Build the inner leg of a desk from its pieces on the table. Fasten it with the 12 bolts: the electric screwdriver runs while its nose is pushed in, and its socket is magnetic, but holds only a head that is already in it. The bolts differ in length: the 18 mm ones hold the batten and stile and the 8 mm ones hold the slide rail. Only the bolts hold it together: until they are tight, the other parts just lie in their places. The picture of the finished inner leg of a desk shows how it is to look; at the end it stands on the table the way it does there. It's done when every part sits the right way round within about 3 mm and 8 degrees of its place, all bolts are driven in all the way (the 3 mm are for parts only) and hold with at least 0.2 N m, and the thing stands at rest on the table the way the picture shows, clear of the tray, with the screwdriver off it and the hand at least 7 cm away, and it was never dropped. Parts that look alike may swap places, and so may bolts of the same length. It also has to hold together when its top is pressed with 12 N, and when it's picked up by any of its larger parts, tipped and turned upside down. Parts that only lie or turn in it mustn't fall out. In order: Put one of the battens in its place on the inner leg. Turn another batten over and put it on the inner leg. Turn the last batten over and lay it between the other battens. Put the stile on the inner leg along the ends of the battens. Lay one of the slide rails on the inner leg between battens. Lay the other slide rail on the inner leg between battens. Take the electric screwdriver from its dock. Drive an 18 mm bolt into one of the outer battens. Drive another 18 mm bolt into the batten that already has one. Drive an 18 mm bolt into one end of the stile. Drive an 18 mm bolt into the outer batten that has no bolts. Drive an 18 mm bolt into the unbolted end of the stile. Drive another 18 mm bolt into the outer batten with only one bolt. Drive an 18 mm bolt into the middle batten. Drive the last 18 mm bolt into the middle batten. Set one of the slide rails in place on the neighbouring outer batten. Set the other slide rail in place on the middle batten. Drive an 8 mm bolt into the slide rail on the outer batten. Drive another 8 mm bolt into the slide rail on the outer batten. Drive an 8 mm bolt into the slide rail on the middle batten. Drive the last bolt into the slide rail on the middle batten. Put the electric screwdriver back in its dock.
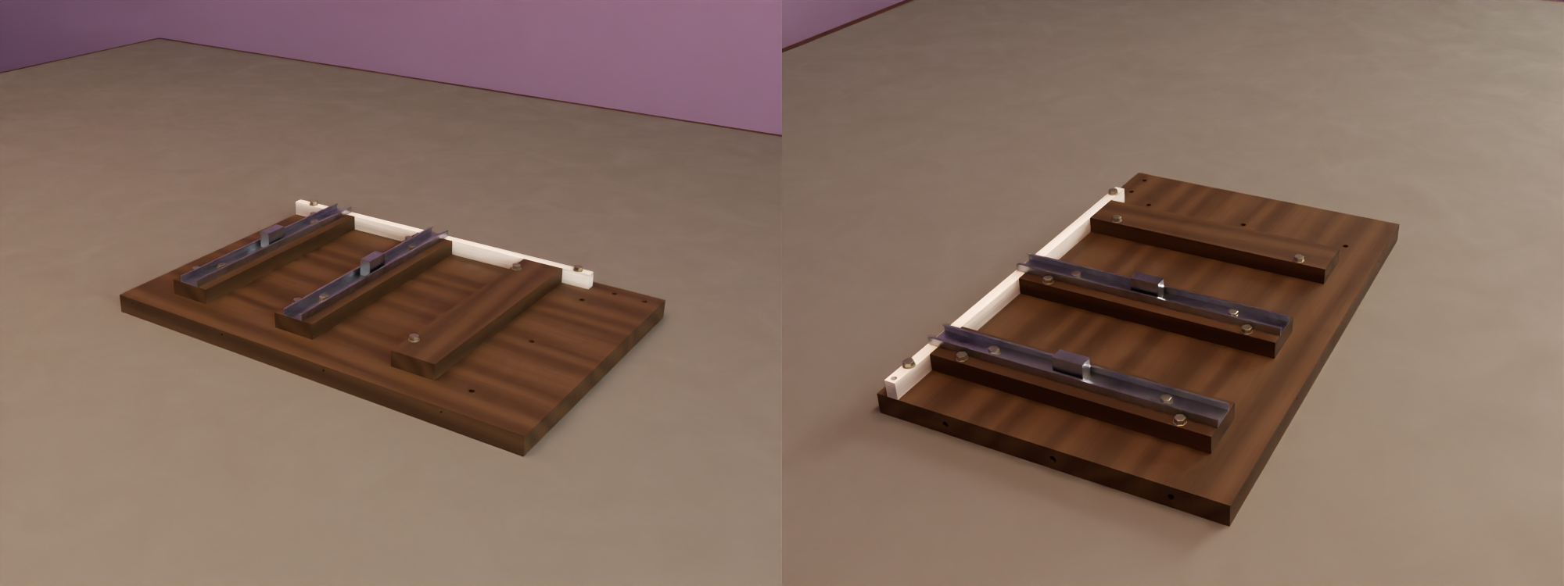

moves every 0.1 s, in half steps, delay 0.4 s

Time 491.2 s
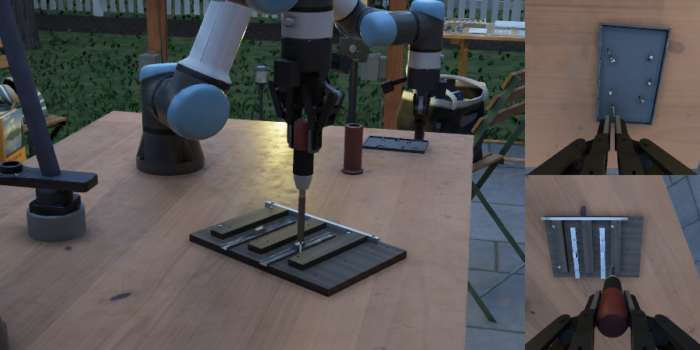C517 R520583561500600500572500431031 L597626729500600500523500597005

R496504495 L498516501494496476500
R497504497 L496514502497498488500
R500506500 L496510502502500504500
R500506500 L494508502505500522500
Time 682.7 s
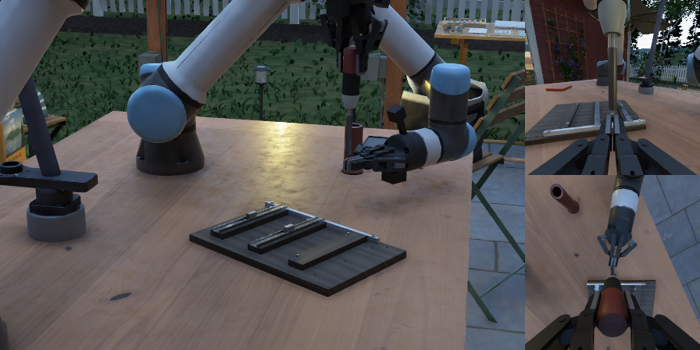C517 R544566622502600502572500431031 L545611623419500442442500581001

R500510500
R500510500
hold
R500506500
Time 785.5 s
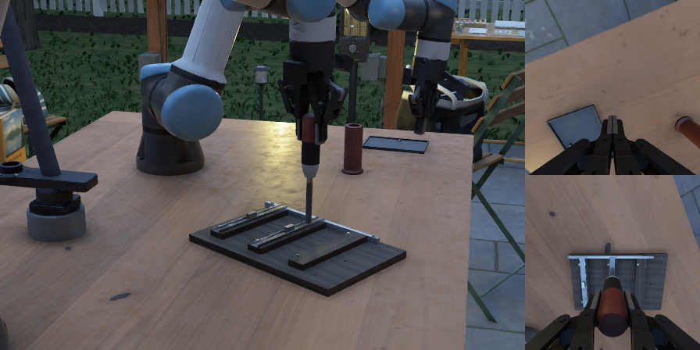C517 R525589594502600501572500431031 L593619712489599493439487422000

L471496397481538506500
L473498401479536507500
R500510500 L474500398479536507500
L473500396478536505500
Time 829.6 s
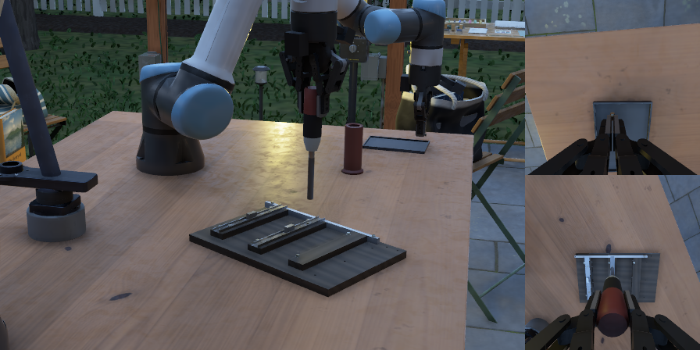C517 R525578595502600501572500431031 L599624738499600499467499406001

L455494410468548522500
L454492409464548522500
L454494407463546520500
L453494405460546519500
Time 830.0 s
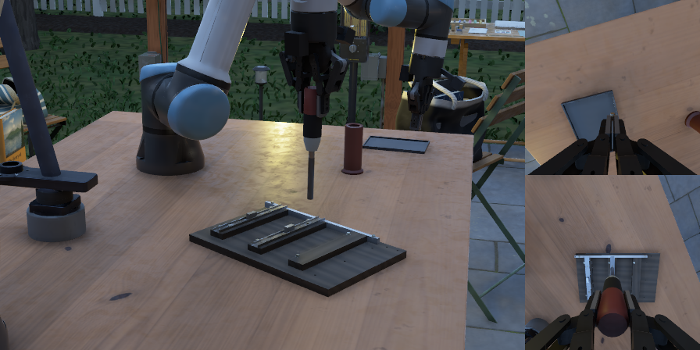C517 R525578595502600501572500431031 L593619724485598490446483417001

L454496409458544518500
L458496407452544516500
L457496405452542514500
L455496406451538512500
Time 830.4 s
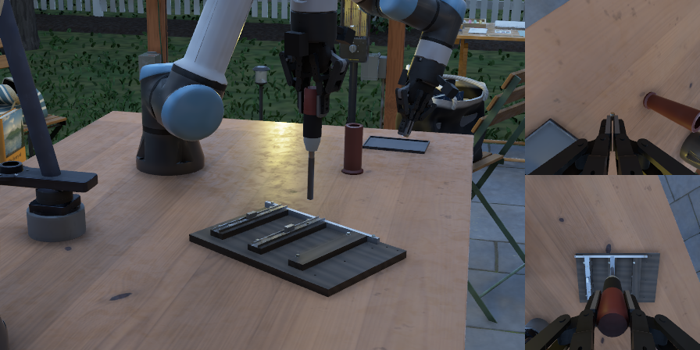C517 R525578595502600501572500431031 L583617704465590475426457448001

L458498407448534511500
L458496407445532508500
L456496408442530507500
R504494505 L454494409442528507500
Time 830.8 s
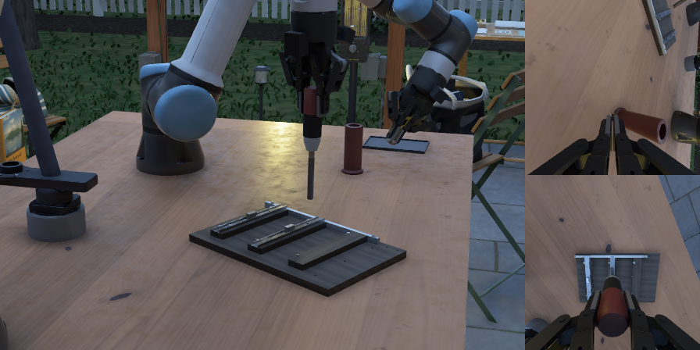C517 R525578595502600501572500431031 L573616684446575462422439491001

R517482523 L454494409441526505500
R531468543 L454494407439522504500
R543456560 L456494408439518504500
R548450571 L456494408438514503500
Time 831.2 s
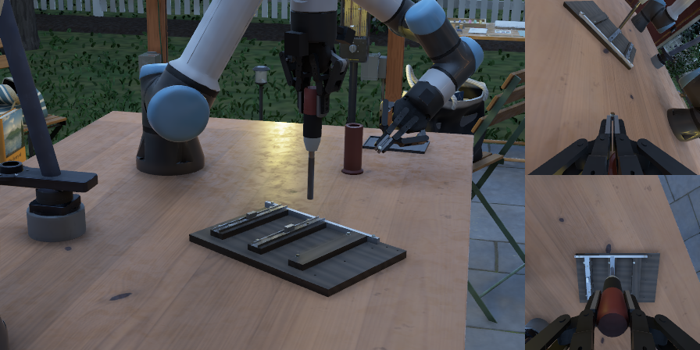C517 R525578595502600501572500431031 L564615664431554451428440535001

R549446575 L456494408438510503500
R548452566 L460496417441506504500
R540466559 L467496427447504503500
R530488546 L474496444460502502500
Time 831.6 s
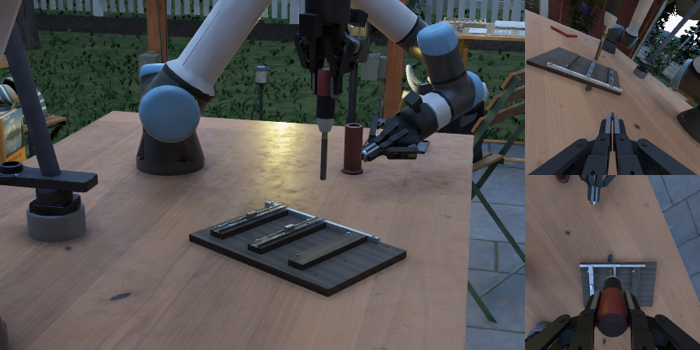C517 R532570606502600501572499431031 L554613644422529445438462569001

R521504528 L485498465474500500500
R510514513 L492500482487498501500
R504512505 L497500493
R501508502
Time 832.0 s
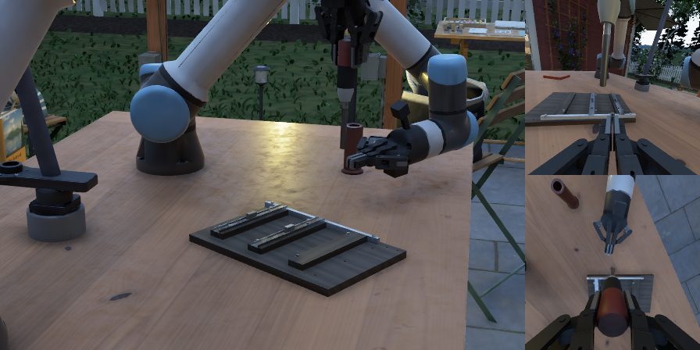C517 R542561619502600501572499431031 L547612627418505442442492581001

R500502500
hold
hold
hold
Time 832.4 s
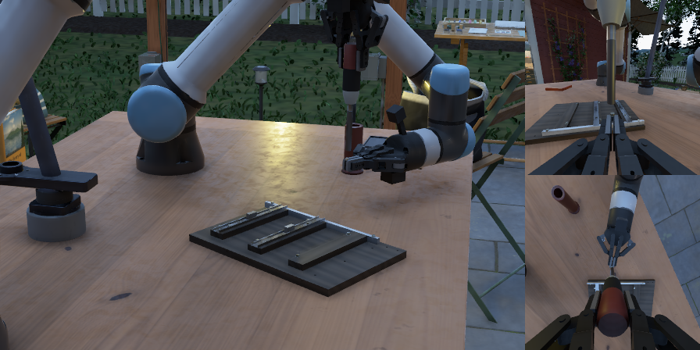C517 R544564622502600501572500431031 L545611624419500442442499581001

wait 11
R498502501
R498506501
R497510499
R497514499
R497514499
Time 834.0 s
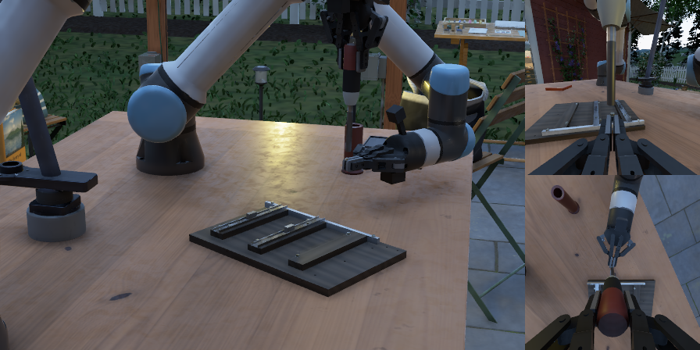C517 R544564622502600501572500431031 L545611624419500442442499581001

R498512501
R500510500 L500498500
R501514502
R501514502
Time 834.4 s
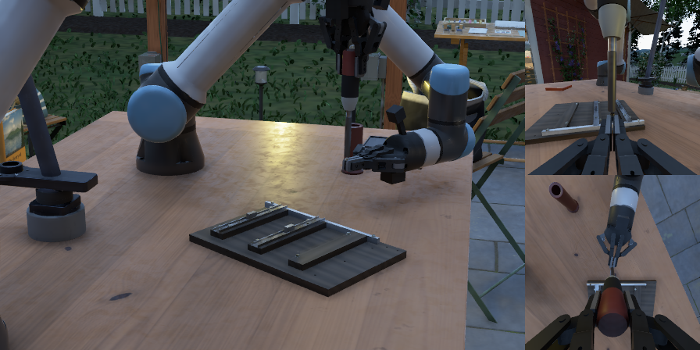C517 R543567622502600501572500431031 L545611624419500442442499581001

R500514500
R500512500 L500496500498500501500
R500508500
R500506500
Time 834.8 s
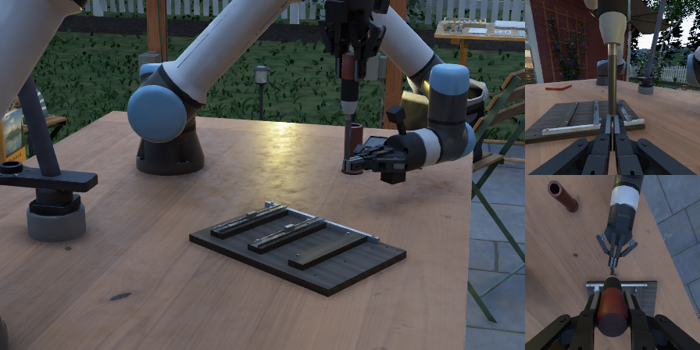C517 R543568622502600502572500431031 L545612624419500442442499581001

R499502498
R499500498
R499498498
hold
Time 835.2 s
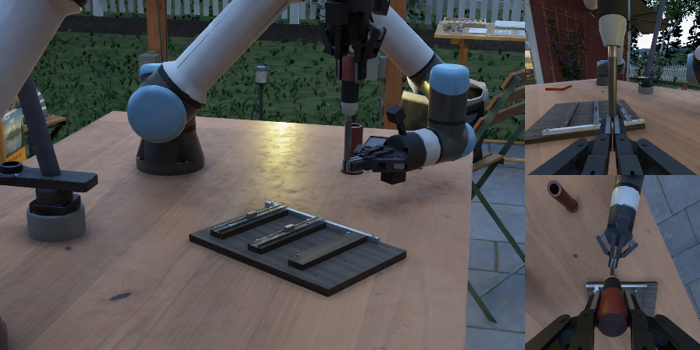C517 R543569623502600502572500431031 L545612624419500442442500581002

hold
R499502498
hold
hold
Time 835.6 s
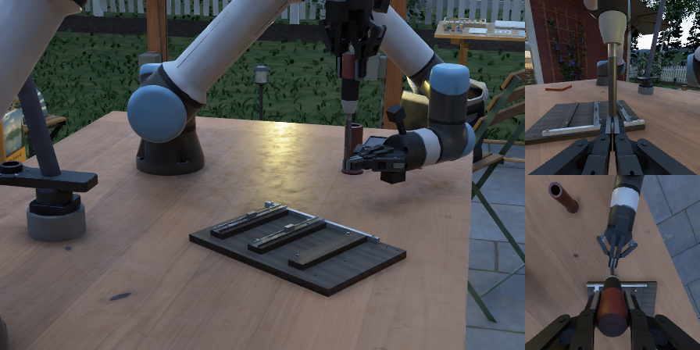C517 R543568622502600502572500431031 L545611624419500442442500581001

L500500500500500500514
L500500500500500500503
hold
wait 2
R500490500
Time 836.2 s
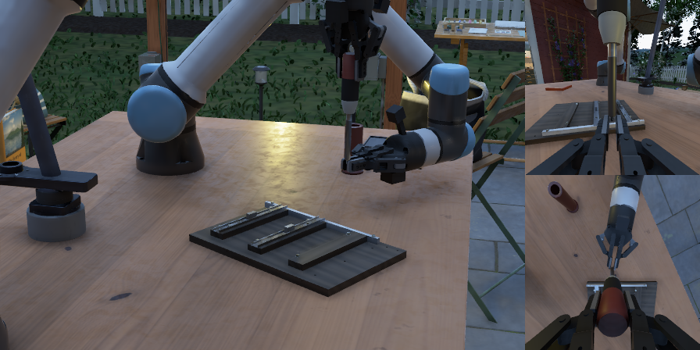C517 R543568622502600502572500431031 L545611624419500442442500581022

R500482500
R501476502
R501478502
hold
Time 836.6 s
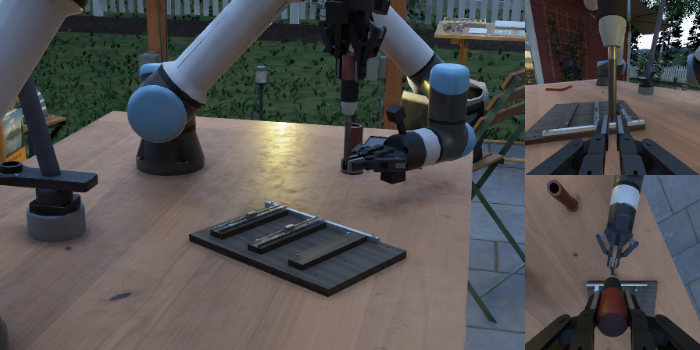C517 R543569622502600501572500431031 L545611624419500442442500581009

R500496500
hold
hold
hold
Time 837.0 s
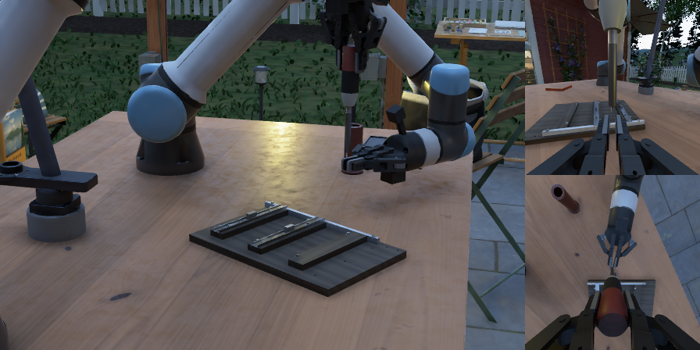C517 R543564622502600501572500431031 L545611624419500442442500581008

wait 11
R499496498 L503500501
R497494497 L506500504
R490496487 L513500510
R480500474 L522500515
R468506455 L534498523
R456514443 L540498528
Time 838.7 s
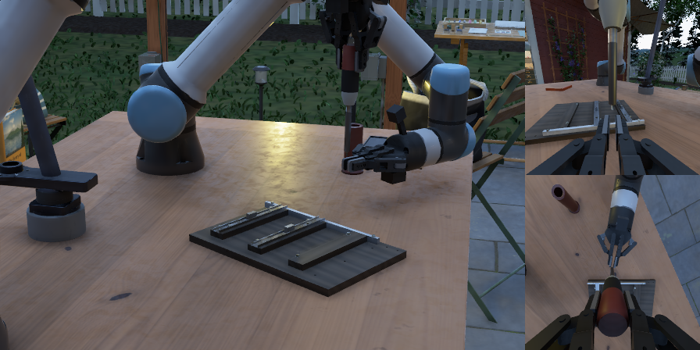C517 R543564622502600501572500431031 L545611624419500442442500581008

R448520433 L538500527
R443522429 L531502522
R443522427 L522500515
R443524427 L512498508
